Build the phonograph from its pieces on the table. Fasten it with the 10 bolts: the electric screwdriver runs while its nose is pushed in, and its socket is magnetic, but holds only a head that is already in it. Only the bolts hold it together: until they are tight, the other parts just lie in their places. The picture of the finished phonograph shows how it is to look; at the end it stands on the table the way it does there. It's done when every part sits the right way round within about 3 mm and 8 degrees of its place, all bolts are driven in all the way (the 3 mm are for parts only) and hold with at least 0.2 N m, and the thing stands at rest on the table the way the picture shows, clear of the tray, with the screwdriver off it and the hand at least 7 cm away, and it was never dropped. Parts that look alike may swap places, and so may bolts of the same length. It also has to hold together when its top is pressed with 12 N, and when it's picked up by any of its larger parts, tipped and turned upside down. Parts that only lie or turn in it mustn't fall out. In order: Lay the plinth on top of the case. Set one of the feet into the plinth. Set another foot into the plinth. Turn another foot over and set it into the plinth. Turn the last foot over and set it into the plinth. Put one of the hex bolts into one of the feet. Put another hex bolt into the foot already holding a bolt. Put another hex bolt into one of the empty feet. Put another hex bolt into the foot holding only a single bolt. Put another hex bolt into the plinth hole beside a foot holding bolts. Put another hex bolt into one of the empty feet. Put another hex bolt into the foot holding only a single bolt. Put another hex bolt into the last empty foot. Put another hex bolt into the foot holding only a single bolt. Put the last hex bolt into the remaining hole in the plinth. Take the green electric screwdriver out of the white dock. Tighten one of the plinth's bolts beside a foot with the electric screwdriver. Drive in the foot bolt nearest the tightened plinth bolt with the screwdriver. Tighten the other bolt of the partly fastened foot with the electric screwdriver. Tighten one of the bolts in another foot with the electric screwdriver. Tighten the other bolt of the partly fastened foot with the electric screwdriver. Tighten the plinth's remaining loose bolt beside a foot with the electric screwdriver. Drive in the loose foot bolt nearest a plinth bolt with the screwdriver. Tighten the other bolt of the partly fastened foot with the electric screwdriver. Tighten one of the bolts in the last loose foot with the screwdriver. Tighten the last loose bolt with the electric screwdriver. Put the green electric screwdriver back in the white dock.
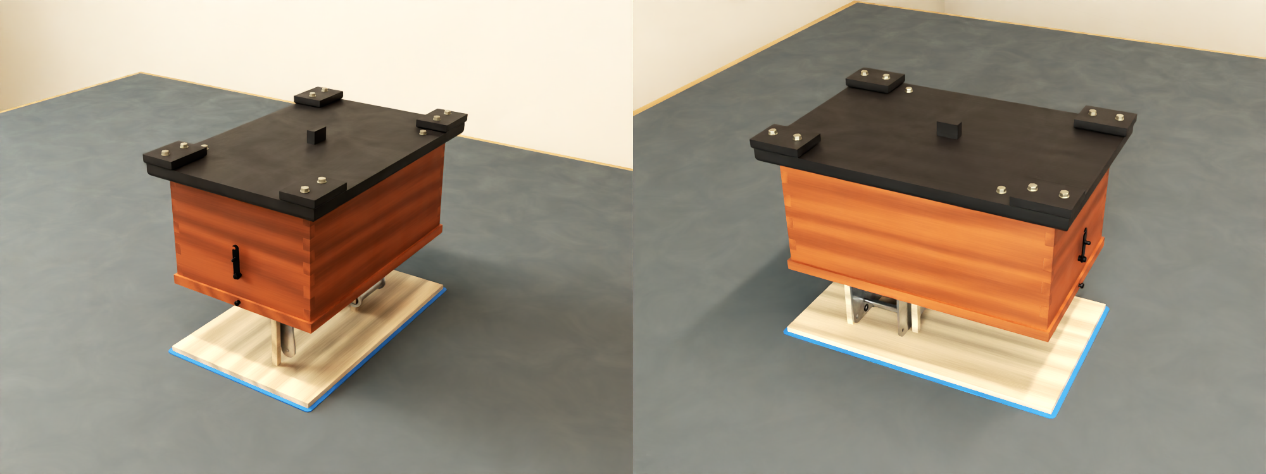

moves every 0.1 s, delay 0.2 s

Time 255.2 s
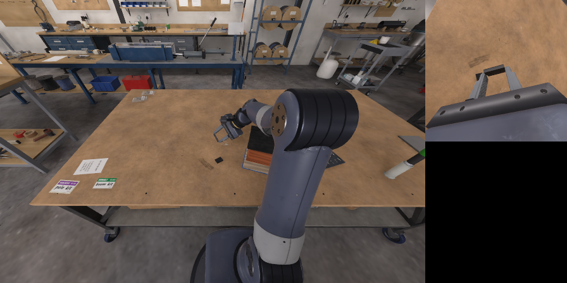C545 R511626380444580521452448570042e540538296 E500545

R549483499515499489500
R550484498515499488500
R551485496514498487500
R551488493513498486500
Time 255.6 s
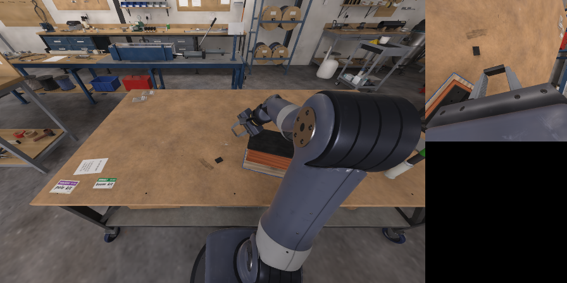C545 R534618381456581539441441556042e544533285 E500545

R552491490513498485500
R553492487513498483500
R552494484511498481500
R552497482509499480500
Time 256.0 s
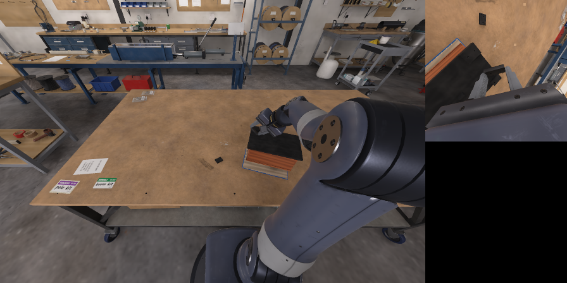C545 R556613377472579554427446542042e545531275 E500545

R550499479508499480500
R548502475507499479500
R545504473504499479500
R543507472502499479500
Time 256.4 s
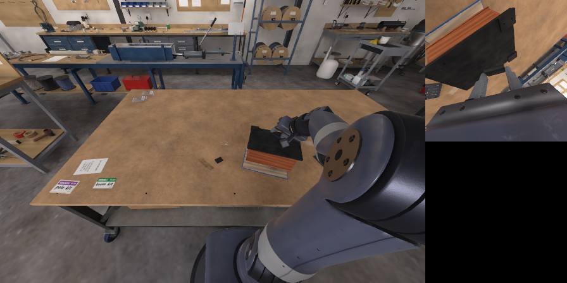C545 R579611368494576565412465533042e543530266 E500545

R537511473501500481500
R530514476500500485500
R521516482499500489500
R513515488499500493500
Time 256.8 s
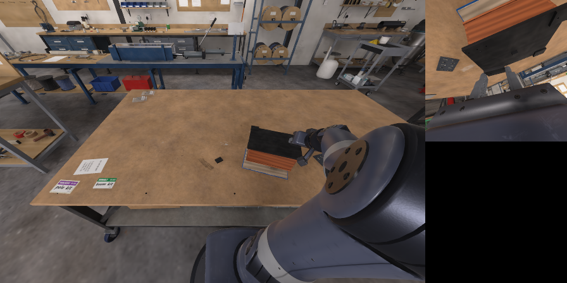C545 R596615356515573567405491531042e540530261 E500545

R507511493499501496500
R503508497
R500505500
hold
